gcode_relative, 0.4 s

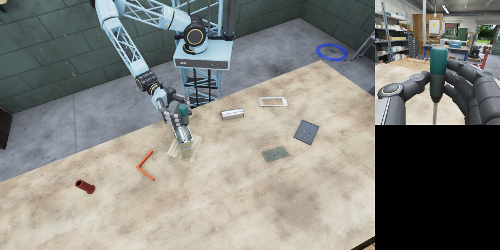R 681 77 382, 61 79 -2, 79 -61 0, 25, tips 0 -25 176, 30 24 178, 0 24 178, -30 23 178. Base. Camera 1110 251 970, -53 -20 -82, -21 97 -10

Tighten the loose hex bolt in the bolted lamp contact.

G91 G1 X-0.4 Y-1.5 Z-7.7 A-0.3 B-0.4 C0.0 S10.4
